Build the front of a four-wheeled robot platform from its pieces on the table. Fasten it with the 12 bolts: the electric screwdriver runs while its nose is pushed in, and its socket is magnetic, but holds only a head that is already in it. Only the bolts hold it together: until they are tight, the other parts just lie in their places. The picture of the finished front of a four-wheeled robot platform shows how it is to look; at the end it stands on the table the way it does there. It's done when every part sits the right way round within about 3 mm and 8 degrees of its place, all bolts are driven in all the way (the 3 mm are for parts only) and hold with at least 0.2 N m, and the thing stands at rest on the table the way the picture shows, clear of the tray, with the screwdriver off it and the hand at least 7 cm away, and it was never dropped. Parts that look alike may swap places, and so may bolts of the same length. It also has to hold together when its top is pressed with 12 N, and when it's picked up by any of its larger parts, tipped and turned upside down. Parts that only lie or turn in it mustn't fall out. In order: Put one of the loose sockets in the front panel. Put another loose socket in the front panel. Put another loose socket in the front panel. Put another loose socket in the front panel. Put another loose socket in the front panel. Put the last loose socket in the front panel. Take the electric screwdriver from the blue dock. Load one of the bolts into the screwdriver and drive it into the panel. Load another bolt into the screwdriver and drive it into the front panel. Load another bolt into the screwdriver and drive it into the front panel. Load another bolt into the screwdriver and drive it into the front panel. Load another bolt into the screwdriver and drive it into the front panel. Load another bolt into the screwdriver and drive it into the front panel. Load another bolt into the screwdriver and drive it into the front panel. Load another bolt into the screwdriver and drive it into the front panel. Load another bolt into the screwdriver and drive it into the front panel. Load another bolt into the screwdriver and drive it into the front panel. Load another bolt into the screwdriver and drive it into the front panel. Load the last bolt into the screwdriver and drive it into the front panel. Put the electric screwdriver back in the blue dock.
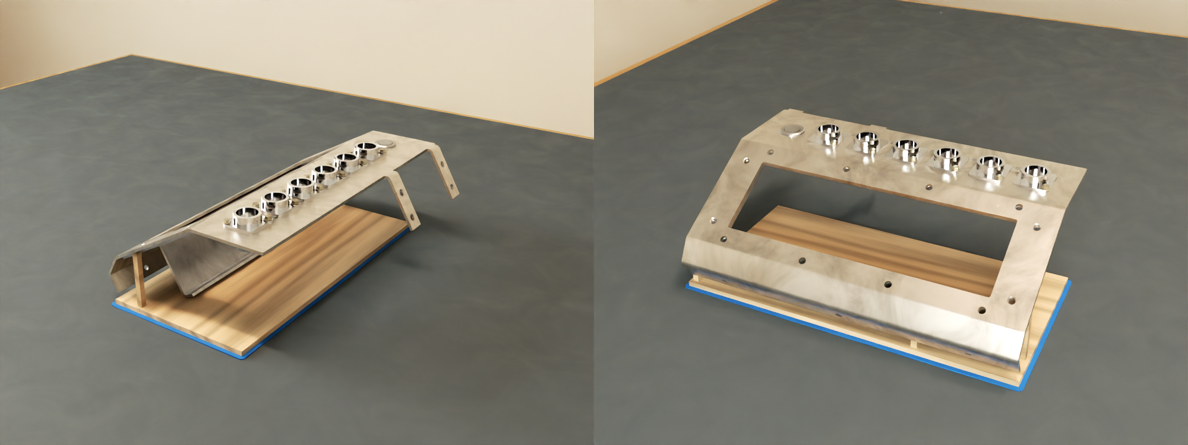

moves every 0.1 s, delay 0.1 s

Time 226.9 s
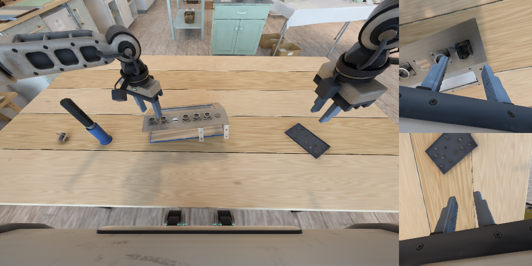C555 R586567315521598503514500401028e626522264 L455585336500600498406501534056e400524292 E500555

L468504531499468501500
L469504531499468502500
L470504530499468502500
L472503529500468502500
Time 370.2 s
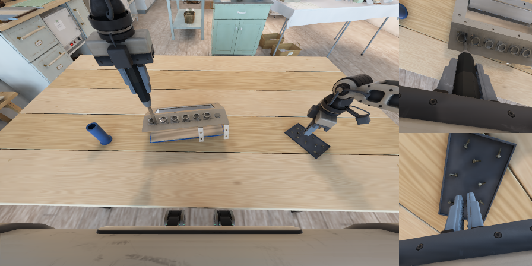C555 R613611332504600497449500414007e624530268 L463555326501600501599499513028e401499288 E500555

L501498499
L501501499
L500503500
hold
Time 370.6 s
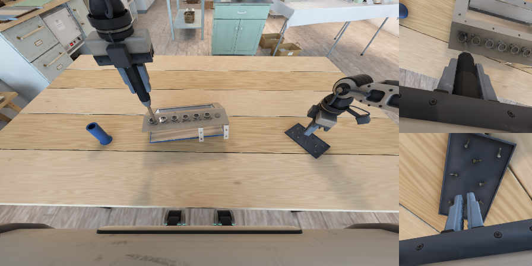C555 R613611332504600497449500414007e624530268 L463555326501600500599499513028e401500288 E500555

hold
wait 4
L500500500
hold
L501501500
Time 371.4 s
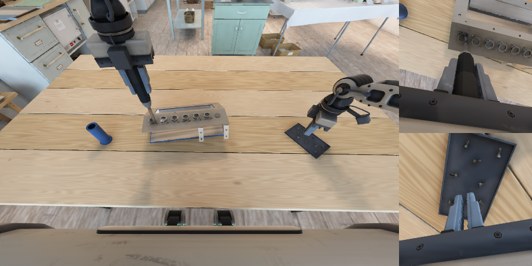C555 R613611332504600497449500414007e624530268 L462556326501600500599499513028e401500288 E500555

L501501500
L500501500
hold
hold
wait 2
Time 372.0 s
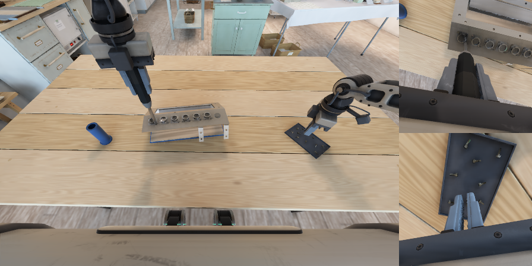C555 R613611332504600497449500414007e624530268 L463556326501600500599499513028e401500288 E500555

hold
hold
L500499500
L500498500
hold
hold
L501500500
L500501500
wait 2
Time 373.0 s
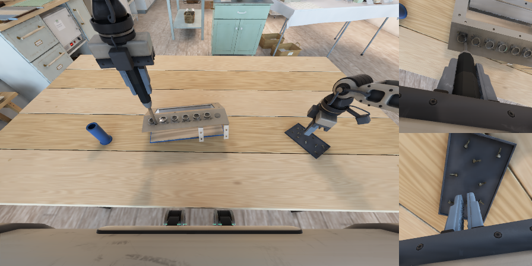C555 R613611332504600497449500414007e624530268 L463556326500600500599500513028e401500289 E500555

hold
hold
hold
hold
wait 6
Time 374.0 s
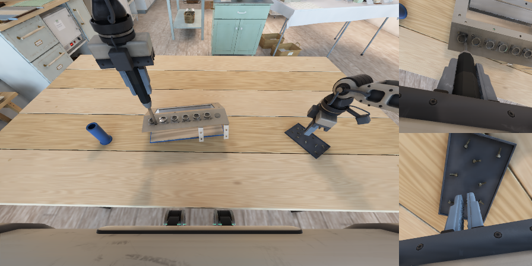C555 R613611332504600497449500414007e624530268 L462557326501600500599499513028e401500288 E500555

hold
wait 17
R500500500500500499500 L500500500
R499502500498501497500 L500502500
R498504501496503494500 L500503500
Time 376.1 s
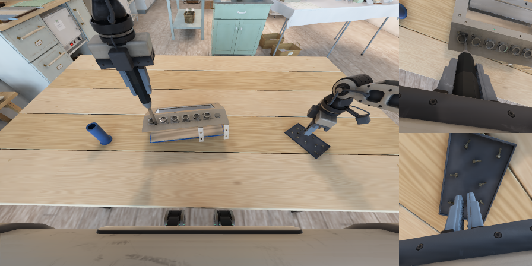C555 R613611332506600497449500414007e624530268 L462557326501600500599499513028e401500289 E500555

R497506502494504491500 L500505500
R497506503494504490500 L500506500
R497505502495503491500
R498504501496502494500
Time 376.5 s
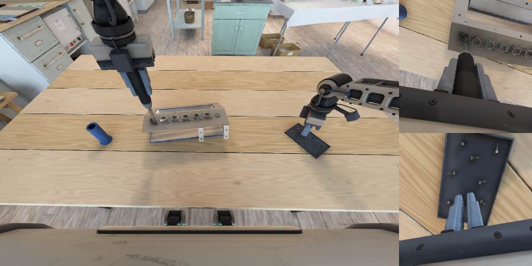C555 R612614333518598488444500417007e620531275 L463557326500600500599499513028e401500289 E500555

R499504501498501497500
R500504500e497498505 L500504500500500500500
R500504500
R500503501500500500500
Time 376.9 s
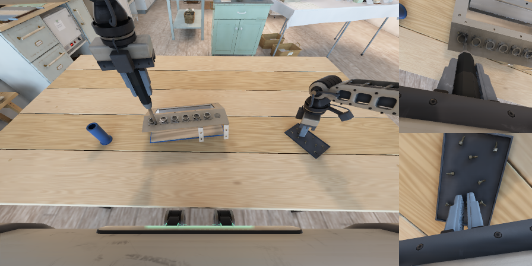C555 R612616333521597486443500418007e618531278 L462558326500600500599500513028e401501289 E500555

R500504500
R500503501 L500504500
R500503501
hold
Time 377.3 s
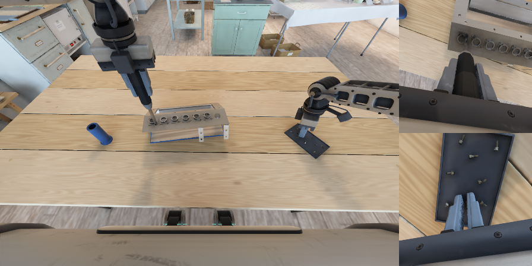C555 R612617333522597485443500418008e617532279 L463558327500600501599500513028e401501289 E500555

hold
R500503500500500500492
L500504500
hold
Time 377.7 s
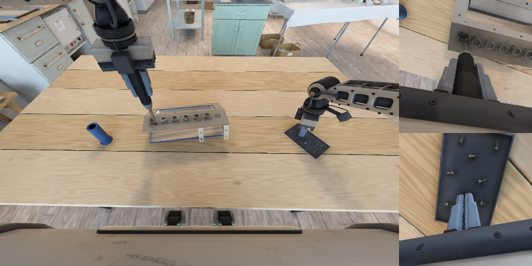C555 R612617333522597485443500418002e617532279 L463558326500600501599500513028e401501289 E500555

hold
hold
hold
L500504501
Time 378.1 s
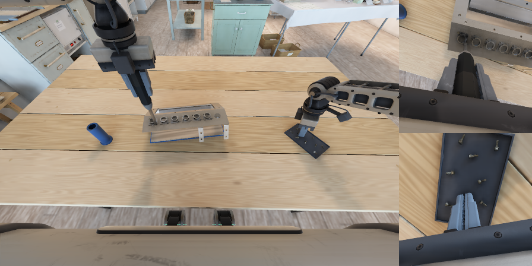C555 R612617333522597485443500418002e617532279 L463558326500600501599500513028e401501289 E500555

hold
R500501500
R500496500 L500504500
R500491500
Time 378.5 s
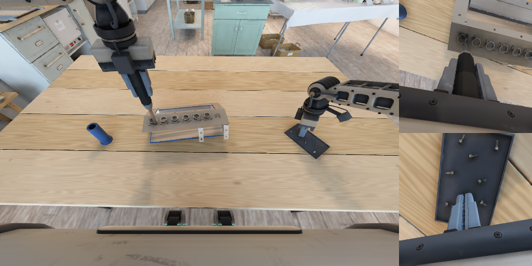C555 R611617333522597485443500418002e617532279 L463558327500600500599500513028e401501289 E500555

R500487500
R499488500
hold
hold
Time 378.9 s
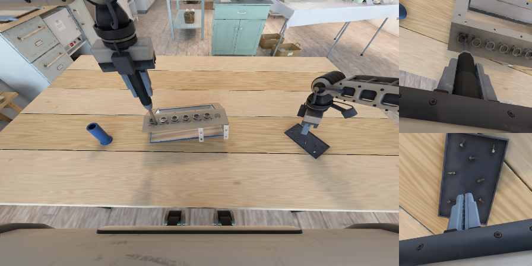C555 R611612333522597486443500418002e618530278 L463558326500600500599500513028e401501289 E500555

hold
R500500500
hold
hold
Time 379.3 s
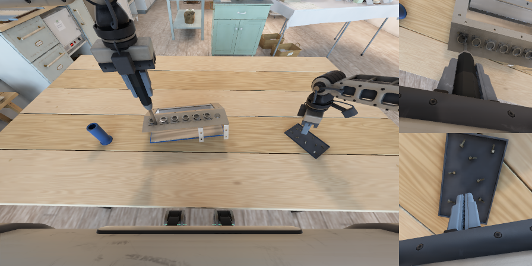C555 R611612333522597485443500418002e618530278 L463558326500600500599500513028e401501289 E500555

L500504500
hold
hold
L500504500
